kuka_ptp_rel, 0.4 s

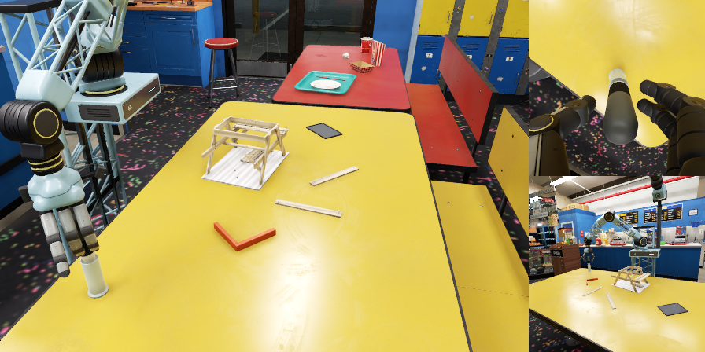R joints 44 48 -41 96 43 53 -48, 305 -667 165, 8 1 -100, 58 -82 3, 62, tips 0 -44 176, 30 41 178, 0 41 178, -30 124 157. Torso joints 510. Base. Camera 825 -1326 729, -12 86 -49, 99 14 -1

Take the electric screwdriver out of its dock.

PTP_REL {A1 0.97, A2 1.47, A3 1.35, A4 0.09, A5 1.02, A6 -1.67, A7 -0.89}
GRIP(62.4)
